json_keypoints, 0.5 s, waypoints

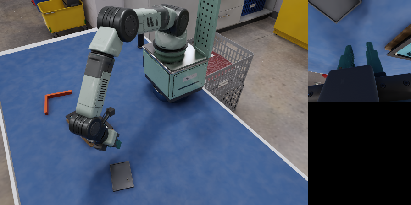R 420 228 844, -39 -19 -90, 65 -74 -13, 26. Camera 574 795 1602, -37 -62 -69, -86 51 0
{"arm": {"points": [467.2, 250.3, 952.0, 405.1, 245.2, 846.9, 435.3, 210.8, 840.8]}}

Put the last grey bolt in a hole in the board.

{"arm": {"points": [447.7, 309.9, 945.5, 406.1, 301.3, 830.9, 450.4, 289.7, 825.0]}}
